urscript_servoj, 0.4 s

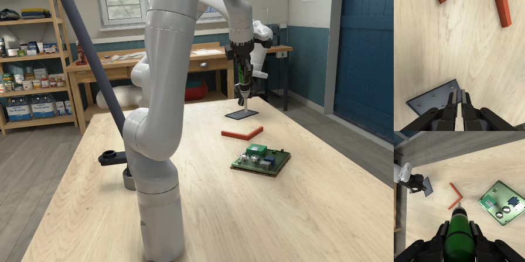R joints 31 18 -23 96 -3 41 -49, 386 110 1059, 17 44 -88, 4 -90 -44, 37. L joints -34 50 -39 84 38 77 67, 488 484 861, -30 12 -95, -95 -16 28, 6. Camera 71 -945 1265, 12 93 -34, 99 -16 -7
servoj([0.5348, 0.3113, -0.3962, 1.6678, -0.0466, 0.7125, -0.8595]) # right
rq_move(145) # right
servoj([-0.6012, 0.8811, -0.6892, 1.4742, 0.6585, 1.3376, 1.1733]) # left
rq_move(237) # left

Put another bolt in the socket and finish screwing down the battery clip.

servoj([0.5332, 0.3086, -0.3971, 1.6682, -0.0484, 0.7125, -0.8581]) # right
rq_move(170) # right
servoj([-0.6670, 0.8550, -0.5544, 1.5343, 0.7553, 1.1254, 0.9745]) # left
rq_move(231) # left
